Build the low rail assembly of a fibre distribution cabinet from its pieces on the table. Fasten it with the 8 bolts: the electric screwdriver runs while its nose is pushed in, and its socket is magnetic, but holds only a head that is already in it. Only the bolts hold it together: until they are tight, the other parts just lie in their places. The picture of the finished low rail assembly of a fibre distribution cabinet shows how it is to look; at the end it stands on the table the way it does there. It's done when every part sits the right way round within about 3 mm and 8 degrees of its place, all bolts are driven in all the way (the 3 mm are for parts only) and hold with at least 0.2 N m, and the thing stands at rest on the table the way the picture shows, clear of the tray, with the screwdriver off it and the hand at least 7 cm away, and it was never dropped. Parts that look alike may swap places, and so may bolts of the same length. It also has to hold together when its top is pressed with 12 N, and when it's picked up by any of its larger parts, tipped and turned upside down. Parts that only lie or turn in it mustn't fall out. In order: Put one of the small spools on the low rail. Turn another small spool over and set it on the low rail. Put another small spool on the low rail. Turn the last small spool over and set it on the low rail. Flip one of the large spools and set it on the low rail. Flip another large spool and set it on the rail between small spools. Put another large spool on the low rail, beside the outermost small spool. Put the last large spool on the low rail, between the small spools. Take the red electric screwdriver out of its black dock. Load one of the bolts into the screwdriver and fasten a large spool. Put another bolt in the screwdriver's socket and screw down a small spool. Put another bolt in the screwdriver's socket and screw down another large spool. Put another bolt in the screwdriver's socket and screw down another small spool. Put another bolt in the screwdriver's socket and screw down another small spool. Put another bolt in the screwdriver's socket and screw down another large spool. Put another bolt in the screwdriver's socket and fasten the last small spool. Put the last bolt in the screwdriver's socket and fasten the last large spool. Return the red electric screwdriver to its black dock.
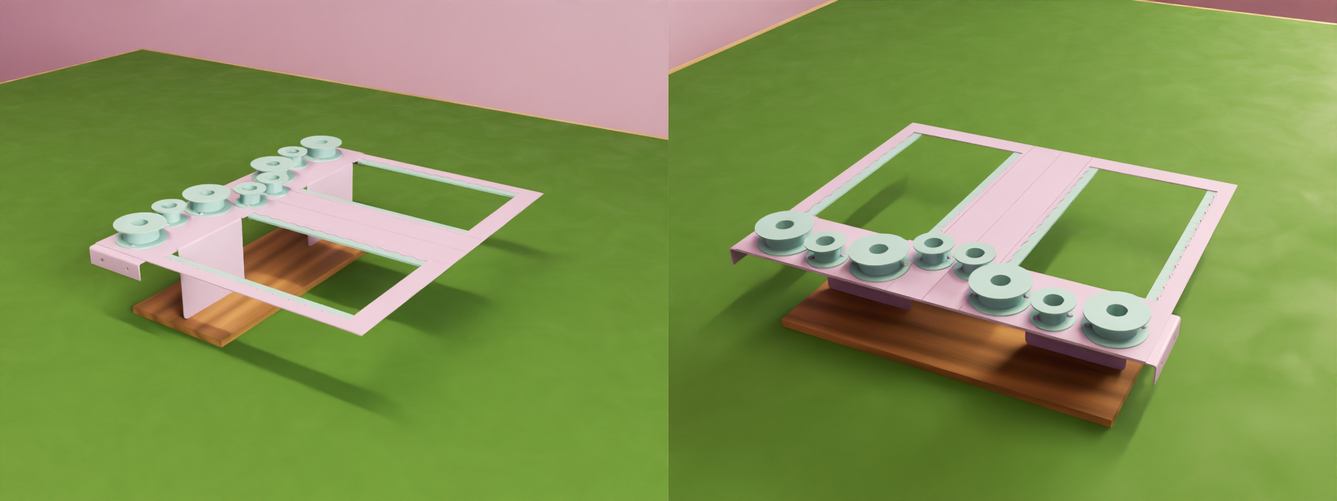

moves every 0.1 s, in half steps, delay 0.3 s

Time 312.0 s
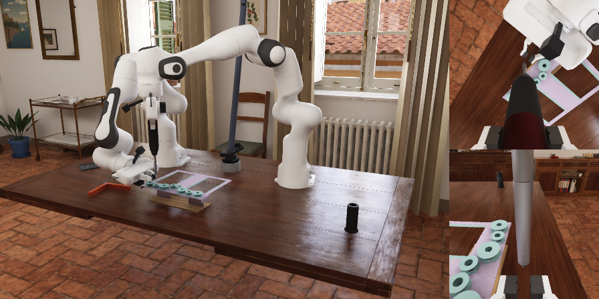C515 R434630632586519454453500412011e405526728 L437578630500600500484500599037e546512679

R448510566 L476518557500542500500
R441514574 L469530572500550500500
R436516580 L467536576500554500500
R438514583 L469536569500552500500
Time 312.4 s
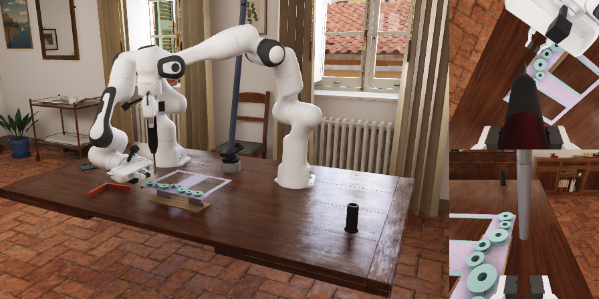C515 R425631641586520453452500412011e402523733 L434579636500600500501500600037e545512680

R441510584 L476532557500544500500
R442510583500498500503 L481528547500532500500
R438510583500500500500 L489520527501518502500
R435512585502500499500 L496514515501508502500
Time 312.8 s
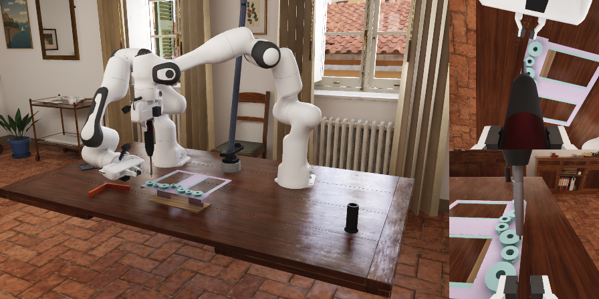C515 R412634658586520453452500412011e397521738 L428587652500600500539500592037e541514682

R432514585509500499495e480498516 L499506506
R434518584518502502500 L502502503
R434518581529504504500 L501500502500502500500
R433518579539508505500 L500498500
